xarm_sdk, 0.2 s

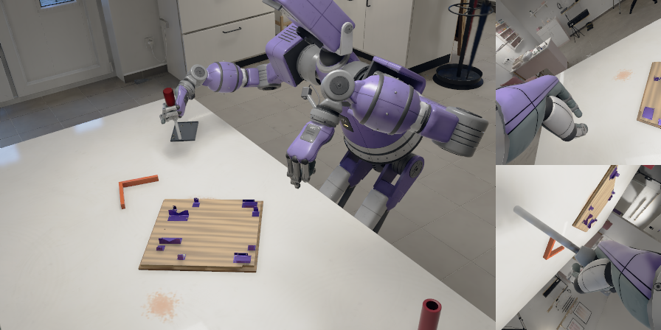R 507 -450 170, 97 -19 -17, 14 95 -27, 0, tips 35 64 102, 20 39 66, 6 39 65, -10 36 59. L 471 331 319, 0 0 -100, -97 -25 0, 5, tips 15 -32 124, 15 -62 125, 7 -44 74, -10 -41 66. Base. Camera 1052 1084 983, -43 -72 -55, -84 54 -6
right.set_servo_cartesian([506.9, -450.0, 170.1, -122.7, 71.6, -132.4])
right.set_gripper_position(0)
right.move_thumb(34.9, 64.2, 102.2)
right.move_index(20.3, 39.3, 65.7)
right.move_middle(6.0, 38.6, 65.3)
right.move_ring(-9.7, 36.1, 59.2)
left.set_servo_cartesian([470.8, 330.6, 318.9, 179.9, -0.1, -75.3])
left.set_gripper_position(48)
left.move_thumb(15.0, -32.3, 124.2)
left.move_index(15.4, -61.6, 125.1)
left.move_middle(6.7, -43.8, 74.0)
left.move_ring(-9.8, -40.5, 66.2)
base.move(0.0, 0.0, 0.0)

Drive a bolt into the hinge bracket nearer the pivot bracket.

right.set_servo_cartesian([485.9, -497.5, 157.0, -122.7, 70.0, -134.4])
right.move_thumb(34.5, 64.5, 102.0)
right.move_index(21.0, 45.0, 58.2)
right.move_middle(6.2, 46.7, 59.7)
right.move_ring(-10.4, 44.0, 54.2)
left.set_servo_cartesian([470.8, 330.6, 319.1, 180.0, 0.0, -75.3])
left.move_thumb(15.2, -31.6, 124.1)
left.move_middle(6.7, -43.7, 74.0)
left.move_ring(-9.8, -40.6, 65.7)
base.move(-0.1, 0.1, 0.0)
